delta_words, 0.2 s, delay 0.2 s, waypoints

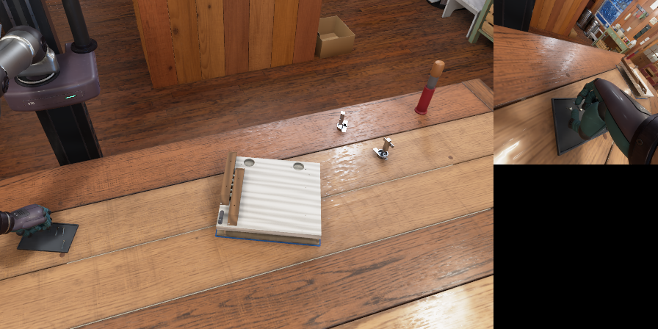R -597 1074 722, 7 99 9, 62 -11 78, 3, tips 17 34 106, 18 60 108, 7 43 74, -10 40 66, -21 39 59. Base. Camera 1087, 1 74 68, 100 -1 0

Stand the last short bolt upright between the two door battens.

R left 5 down 4 away 3 tipaway 0t500500500i500500500m500500500r500500500l500500500 B500500500
